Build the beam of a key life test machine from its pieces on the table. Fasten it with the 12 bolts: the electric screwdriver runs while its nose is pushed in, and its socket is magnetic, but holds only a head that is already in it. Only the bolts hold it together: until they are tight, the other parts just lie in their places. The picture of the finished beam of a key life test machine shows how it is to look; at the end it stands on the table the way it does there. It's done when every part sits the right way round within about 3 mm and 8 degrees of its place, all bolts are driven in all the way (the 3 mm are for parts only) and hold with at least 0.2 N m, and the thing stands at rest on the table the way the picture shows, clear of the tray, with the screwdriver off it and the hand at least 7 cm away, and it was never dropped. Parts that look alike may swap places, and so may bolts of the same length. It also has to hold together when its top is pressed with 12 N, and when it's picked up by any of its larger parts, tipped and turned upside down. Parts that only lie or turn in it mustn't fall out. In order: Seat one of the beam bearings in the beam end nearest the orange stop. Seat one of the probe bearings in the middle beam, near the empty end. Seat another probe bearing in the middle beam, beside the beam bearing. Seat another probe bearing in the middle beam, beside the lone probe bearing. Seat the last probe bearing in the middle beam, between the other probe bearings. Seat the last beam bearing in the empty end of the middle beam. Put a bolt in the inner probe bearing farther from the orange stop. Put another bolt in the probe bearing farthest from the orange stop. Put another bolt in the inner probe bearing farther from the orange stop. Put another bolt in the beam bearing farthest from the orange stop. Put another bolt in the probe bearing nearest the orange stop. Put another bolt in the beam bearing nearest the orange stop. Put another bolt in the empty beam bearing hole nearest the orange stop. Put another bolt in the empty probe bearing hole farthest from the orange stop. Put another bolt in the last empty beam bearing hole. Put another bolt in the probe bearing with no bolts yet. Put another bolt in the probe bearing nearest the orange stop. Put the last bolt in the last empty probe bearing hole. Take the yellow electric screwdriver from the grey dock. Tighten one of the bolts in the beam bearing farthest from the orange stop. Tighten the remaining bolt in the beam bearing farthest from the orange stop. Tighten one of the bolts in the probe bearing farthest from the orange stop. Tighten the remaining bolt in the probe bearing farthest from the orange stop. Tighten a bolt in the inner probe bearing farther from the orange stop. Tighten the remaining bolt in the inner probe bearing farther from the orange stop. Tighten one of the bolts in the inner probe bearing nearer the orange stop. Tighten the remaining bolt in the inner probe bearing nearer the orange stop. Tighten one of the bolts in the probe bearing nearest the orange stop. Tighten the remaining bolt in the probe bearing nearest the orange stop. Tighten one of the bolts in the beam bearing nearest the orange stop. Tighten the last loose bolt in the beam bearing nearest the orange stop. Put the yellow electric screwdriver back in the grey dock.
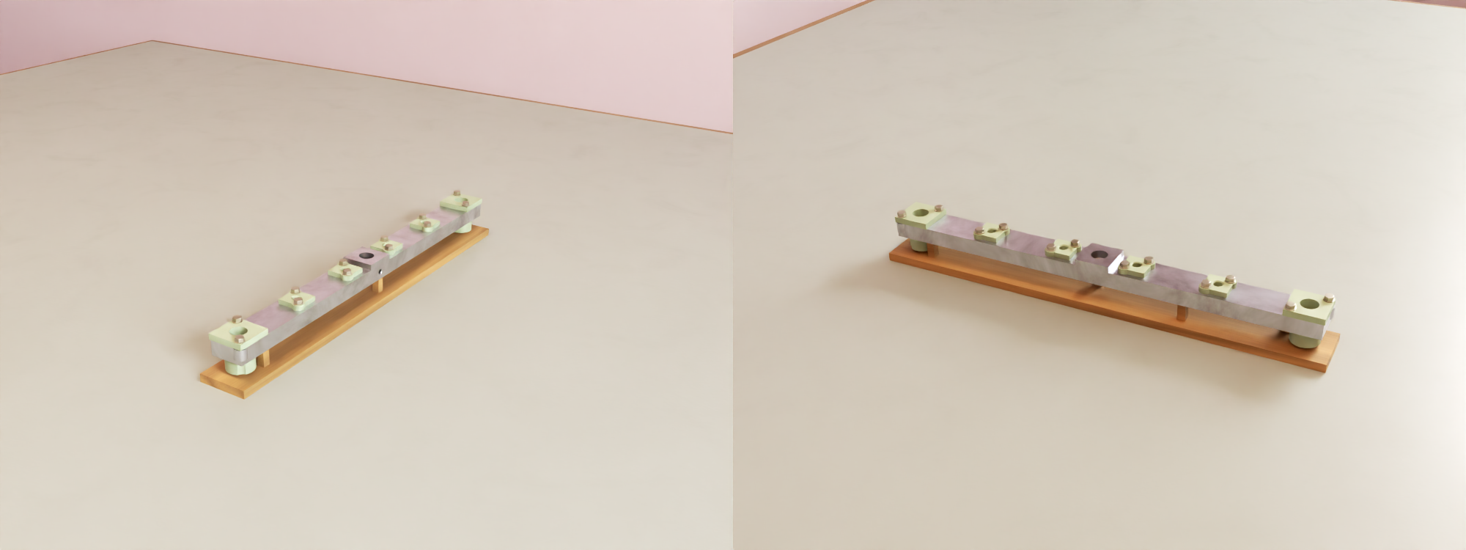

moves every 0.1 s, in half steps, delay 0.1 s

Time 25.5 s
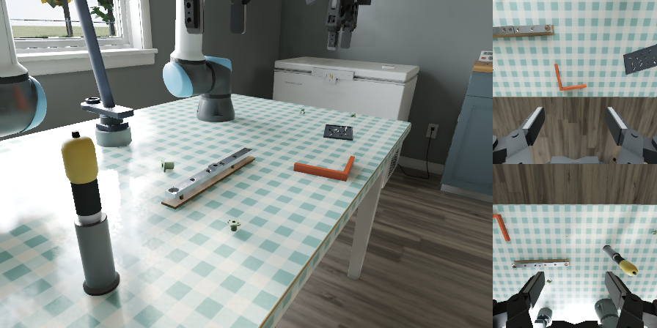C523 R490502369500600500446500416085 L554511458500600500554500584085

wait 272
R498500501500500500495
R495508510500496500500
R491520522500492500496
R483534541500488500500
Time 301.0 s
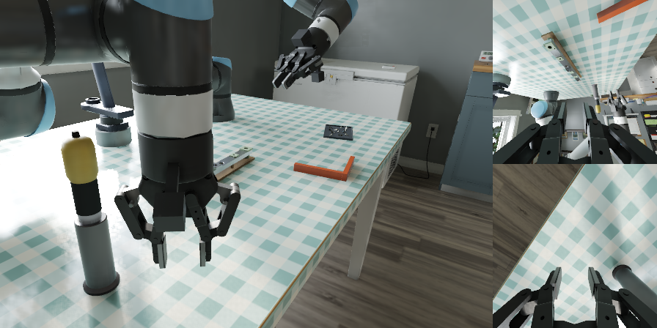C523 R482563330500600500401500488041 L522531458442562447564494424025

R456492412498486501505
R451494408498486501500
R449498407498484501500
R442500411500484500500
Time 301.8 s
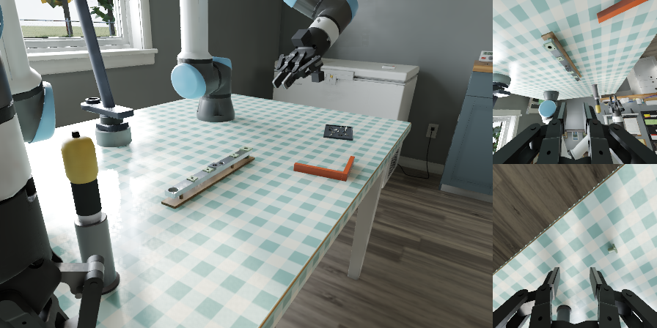C523 R458561290500600501406501465046 L522531458442562447564494424025

R441504433498488501500
R454512449498490501500
R470520467500492500500
R485520483
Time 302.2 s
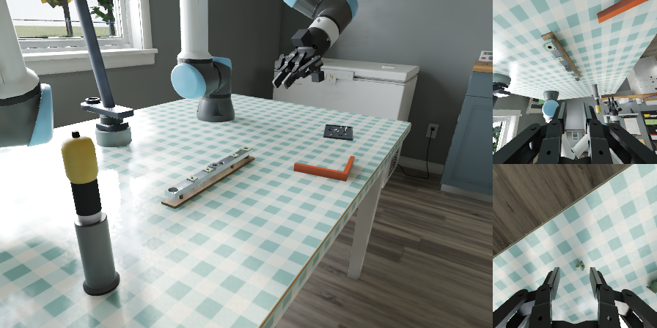C523 R445563275500600501411501455046 L522531458442562447564494424025

R497514495
hold
hold
R500500500
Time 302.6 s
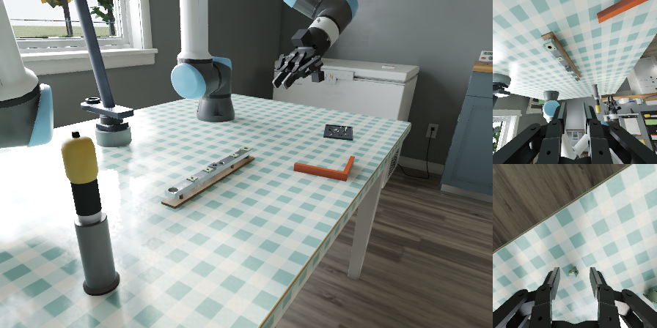C523 R444566273500600501411501454046 L522531458442562447564494424025

hold
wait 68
R499500503498504501495
R499500506497514499500
R500500512496528500494
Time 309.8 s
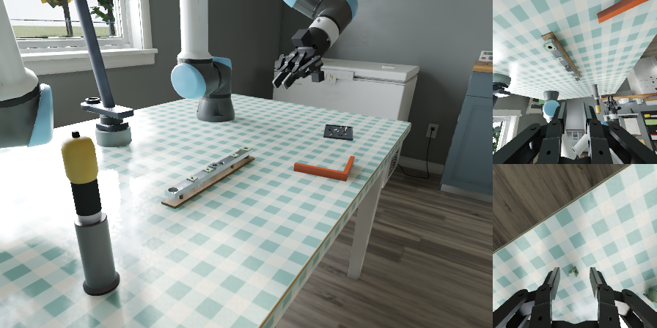C523 R444566274500600500411500455043 L522531458442562447564494424025

R501502516491546501500
R499504522489560502495
R497506525489566502500
R497504525488570500495
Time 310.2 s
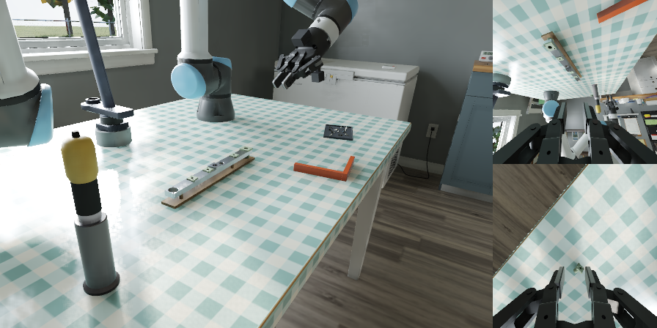C523 R444566277499600495401498487033 L522531458442562447564494424025

R496504524488572500500
R496506524488568500500
R498512523489560502500
R497518518492546503500
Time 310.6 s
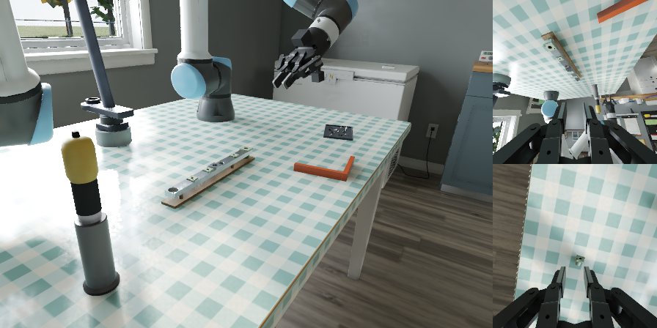C523 R443567283494599488408499539028 L522531458442562447564494424025

R499526513496528500500
R500526507497514499500
R499522503
R500516500
